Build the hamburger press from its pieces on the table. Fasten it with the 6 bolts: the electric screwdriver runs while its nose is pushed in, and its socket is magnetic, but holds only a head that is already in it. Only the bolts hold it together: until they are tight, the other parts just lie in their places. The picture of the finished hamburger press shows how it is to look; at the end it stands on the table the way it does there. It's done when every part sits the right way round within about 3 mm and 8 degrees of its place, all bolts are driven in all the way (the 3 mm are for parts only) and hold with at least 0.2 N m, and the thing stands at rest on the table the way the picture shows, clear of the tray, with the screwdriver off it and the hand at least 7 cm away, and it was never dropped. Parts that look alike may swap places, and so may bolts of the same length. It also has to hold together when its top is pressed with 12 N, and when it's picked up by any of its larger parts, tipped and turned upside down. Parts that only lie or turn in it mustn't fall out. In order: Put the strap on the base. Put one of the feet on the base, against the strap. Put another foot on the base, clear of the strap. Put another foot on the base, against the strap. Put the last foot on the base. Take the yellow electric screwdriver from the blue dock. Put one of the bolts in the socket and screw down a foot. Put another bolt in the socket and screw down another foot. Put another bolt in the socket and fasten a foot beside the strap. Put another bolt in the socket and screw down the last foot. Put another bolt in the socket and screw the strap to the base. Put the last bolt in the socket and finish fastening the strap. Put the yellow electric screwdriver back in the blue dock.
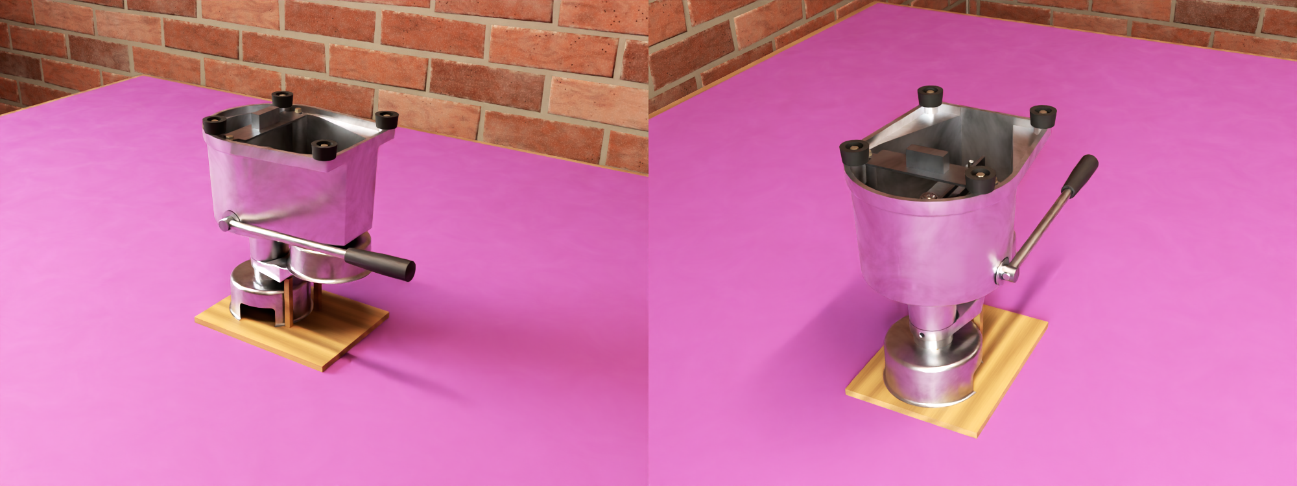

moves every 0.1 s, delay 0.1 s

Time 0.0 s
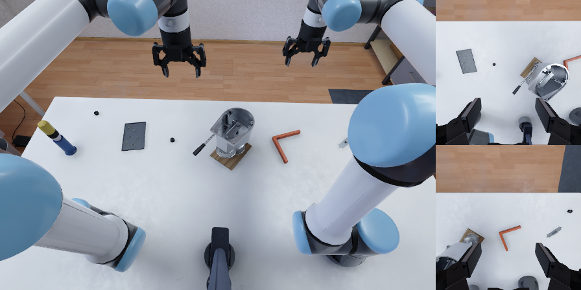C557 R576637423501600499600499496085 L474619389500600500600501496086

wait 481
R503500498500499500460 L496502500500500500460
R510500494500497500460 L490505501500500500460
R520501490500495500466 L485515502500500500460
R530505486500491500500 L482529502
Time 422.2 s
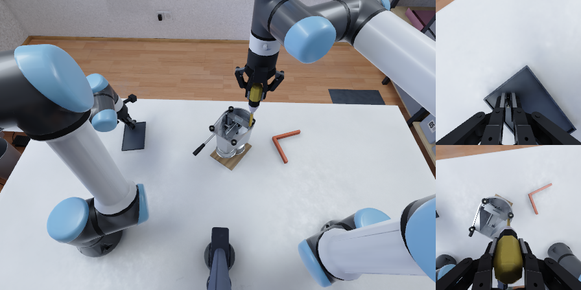C557 R530626375500600498599500484034 L403708409508599514585500447008

hold
hold
R499500501
hold
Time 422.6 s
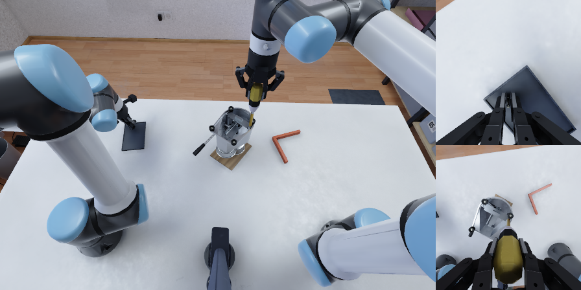C557 R530626375500600498599500484034 L403708409508599514585500447008

R499500500
hold
R499500499
hold
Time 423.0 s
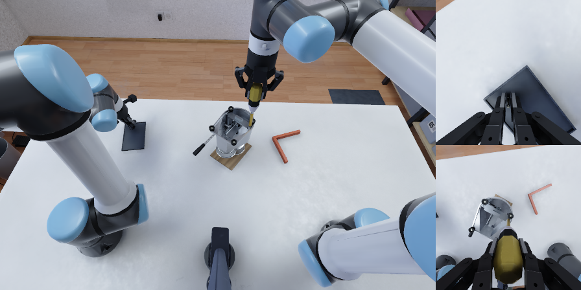C557 R529626375501600498599499485034 L403708409508599514585500447008

hold
R501500500
hold
hold
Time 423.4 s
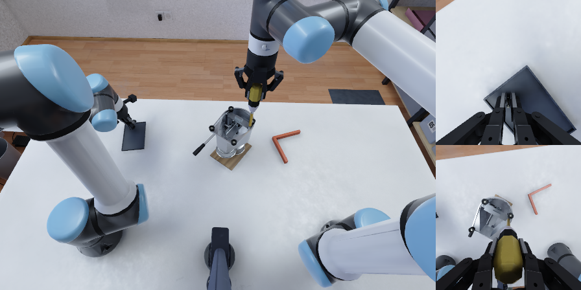C557 R529626375501600498599499485034 L403708409508599514585500447008

hold
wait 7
R499499499
hold
R499500500
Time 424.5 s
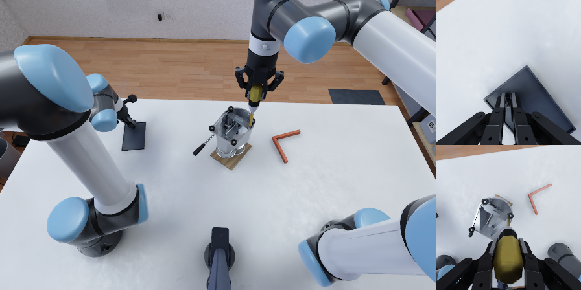C557 R529626375501600498599499485034 L403708409508599514585500447008

hold
R500500501
hold
R501500501
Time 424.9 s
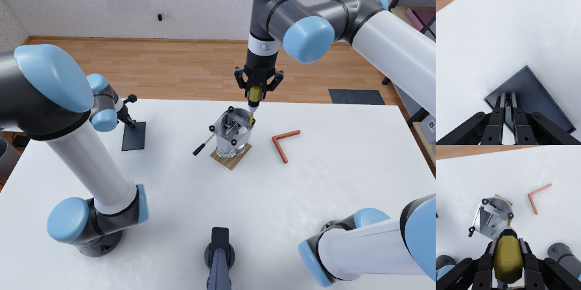C557 R529626375501600498599499485034 L403708409508599514585500447008

hold
R501500500
hold
R501499499
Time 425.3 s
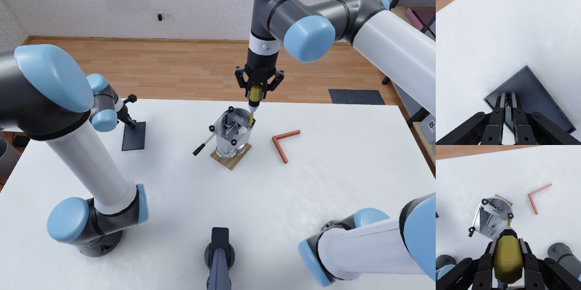C557 R530626375500600498599499484034 L403708409508599514585500447008

R500500499
hold
R499500499
R499500500
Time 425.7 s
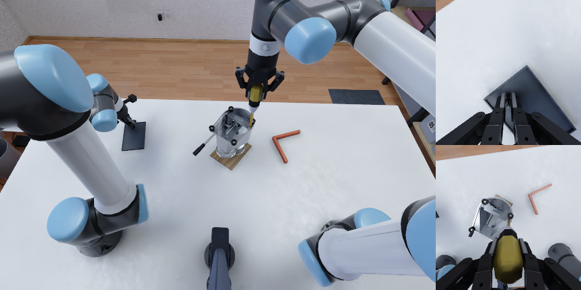C557 R530626375500600499599500484034 L403708409508599514585500447008

hold
hold
hold
hold
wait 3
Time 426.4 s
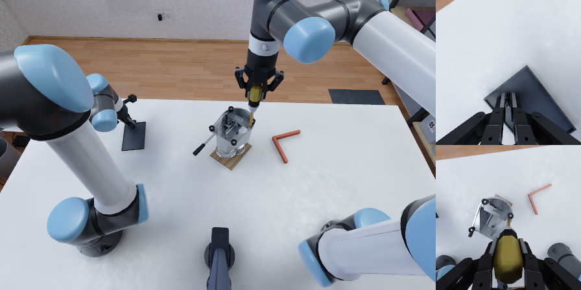C557 R529626375501600499599499485034 L403708409508599514585500447008

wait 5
R499499499
R500500499
hold
R501500501
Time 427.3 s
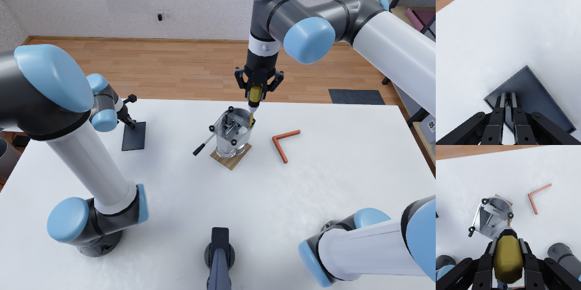C557 R529626375501600499599499485034 L403708409508599514585500447008

R501500501
R501499501
R501500501
R500500501
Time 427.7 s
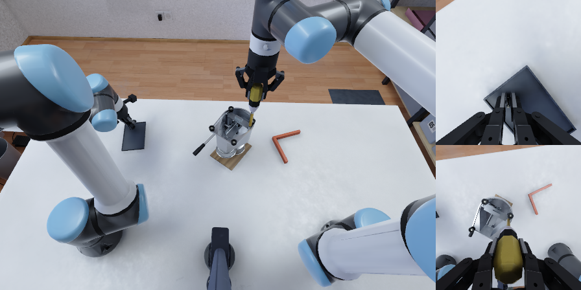C557 R530626375500600498599500484034 L403708409508599514585500447008

R499500501
hold
R498500500
R499499499
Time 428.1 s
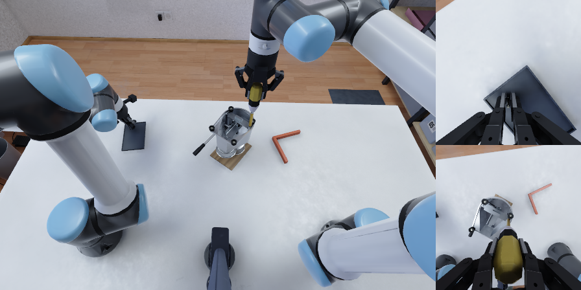C557 R530626375501600498599499484034 L403708409508599514585500447008

hold
R500500499
hold
R501500500
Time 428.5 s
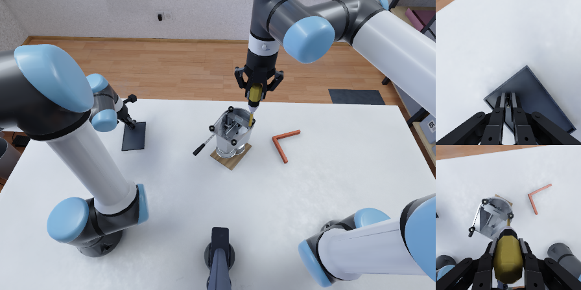C557 R529626375501600498599499485034 L403708409508599514585500447008

hold
R500500500
hold
hold
